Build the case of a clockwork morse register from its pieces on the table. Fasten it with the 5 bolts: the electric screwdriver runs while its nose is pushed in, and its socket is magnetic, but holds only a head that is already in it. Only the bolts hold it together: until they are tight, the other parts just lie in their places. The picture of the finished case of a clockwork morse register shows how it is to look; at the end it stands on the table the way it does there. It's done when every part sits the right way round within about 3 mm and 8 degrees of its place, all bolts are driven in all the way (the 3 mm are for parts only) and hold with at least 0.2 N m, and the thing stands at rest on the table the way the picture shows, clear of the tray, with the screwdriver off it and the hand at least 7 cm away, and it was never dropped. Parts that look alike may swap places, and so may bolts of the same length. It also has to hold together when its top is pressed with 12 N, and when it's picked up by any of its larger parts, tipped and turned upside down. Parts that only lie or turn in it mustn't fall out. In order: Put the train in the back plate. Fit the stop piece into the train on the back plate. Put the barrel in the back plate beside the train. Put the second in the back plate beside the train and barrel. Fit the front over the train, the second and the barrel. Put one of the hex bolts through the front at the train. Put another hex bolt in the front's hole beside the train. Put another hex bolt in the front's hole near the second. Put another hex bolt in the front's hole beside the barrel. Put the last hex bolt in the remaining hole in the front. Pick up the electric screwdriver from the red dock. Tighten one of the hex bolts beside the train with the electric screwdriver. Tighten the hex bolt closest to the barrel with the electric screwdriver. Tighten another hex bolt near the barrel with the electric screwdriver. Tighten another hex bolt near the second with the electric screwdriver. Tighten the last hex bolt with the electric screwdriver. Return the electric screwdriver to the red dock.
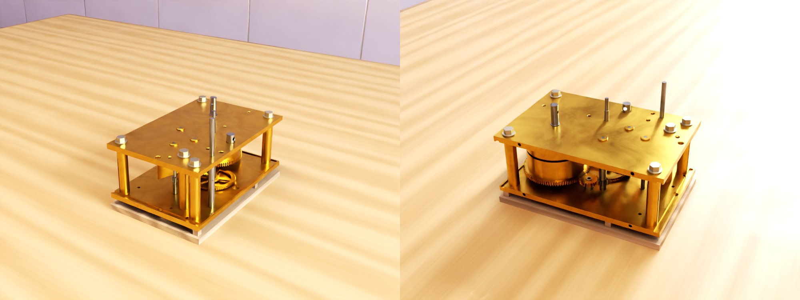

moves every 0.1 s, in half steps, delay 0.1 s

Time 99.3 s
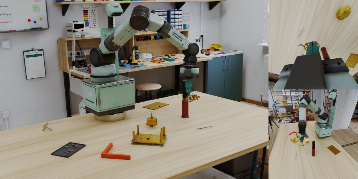C513 R570612689492598482409500541003e508509685

R438500405475504510500
R434498409475502510500
R428500412475502512500
R425504416475504512500
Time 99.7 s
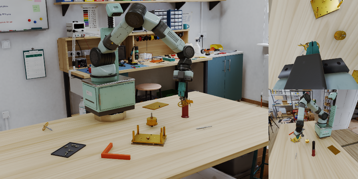C513 R556612668484592465410500543003e503506684

R419508420473504512500
R413510425473504514500
R414512435475502514500
R411520445475502512500
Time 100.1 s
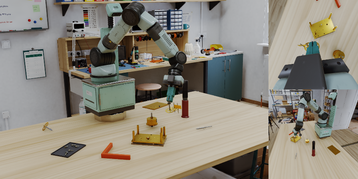C513 R538613651474582449411500546003e500504683

R412526457475504512500
R421528470479504512500
R436532483485502509500
R459542493490500505500
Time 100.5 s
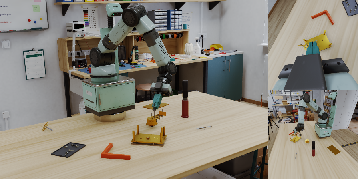C513 R520618641465569436412500548003e501506682

R480548498494500502500
R492552501
R498552502
R500548500
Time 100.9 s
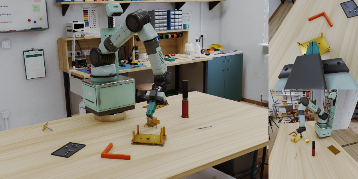C513 R514628640464565433412500548003e506514679

R500538500
R502528500
R502516500
hold
